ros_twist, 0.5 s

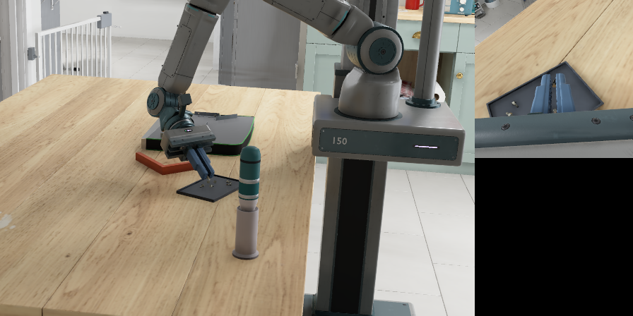R 337 -357 45, 68 54 -49, 61 -80 -4, 6. Base. Camera 1964 -151 581, -95 -8 -29, -10 99 4

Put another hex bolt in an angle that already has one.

twist: {linear: {x: -0.052, y: -0.005, z: 0.045}, angular: {x: 0.22, y: 0.40, z: -0.51}}
gripper: {position: 0.000}
cmd_vel: {linear: {x: 0.000, y: 0.000}, angular: {z: 0.000}}
